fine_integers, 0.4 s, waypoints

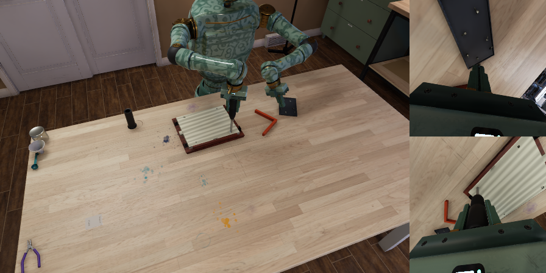R 623 -161 185, 1 0 -100, -51 -86 -1, 33. L 555 160 58, 38 33 -86, 75 44 50, 2. Base. Camera 1466 -570 1030, -64 20 -74, 32 95 -1
62346,-16124,18490,-30271,8251,-74,3290,55543,16041,5752,14000,25106,7313,178,0,0,0

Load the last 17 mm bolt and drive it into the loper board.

62420,-16165,18520,-30279,8253,-2,0,54751,13725,6897,19064,19938,10400,0,-7,-1,0
